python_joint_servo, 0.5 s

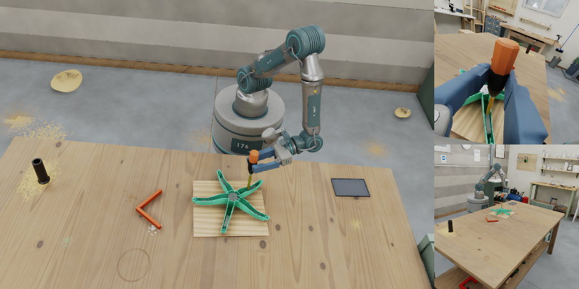R joints -32 34 128 -74 80 -17, 462 -4 187, 33 -91 -24, -94 -34 -1, 31. Torso joints 110. Base. Camera 1503 -129 1283, -71 -1 -70, -6 100 6
arm.servo_j([-0.565, 0.587, 2.241, -1.288, 1.404, -0.302])
arm.gripper.move(0.031)
torso.move(0.110)
base.move(0.000, 0.000, 0.000)

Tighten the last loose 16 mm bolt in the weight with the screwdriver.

arm.servo_j([-0.564, 0.613, 2.239, -1.292, 1.396, -0.277])
arm.gripper.move(0.022)
